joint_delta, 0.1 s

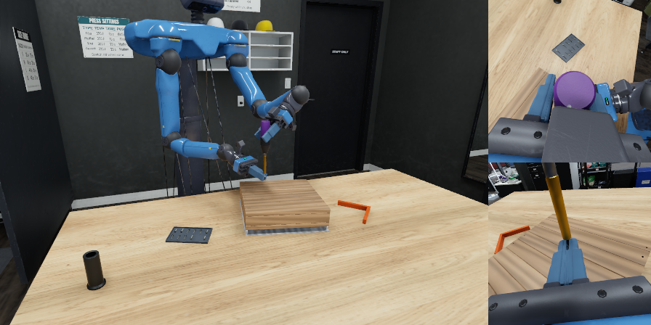R joints -14 -9 102 -35 -22 -143, 587 -144 926, 97 1 -26, 1 -100 0, 2. L joints -20 47 65 51 -101 -71, 595 -158 1089, -21 -74 -64, -96 28 -1, 41. Torso joints 704. Base. Camera 1286 -963 1317, -67 68 -30, 72 70 -1

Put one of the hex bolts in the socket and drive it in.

R500499502495502505501 L500499507500499508490 B500500500
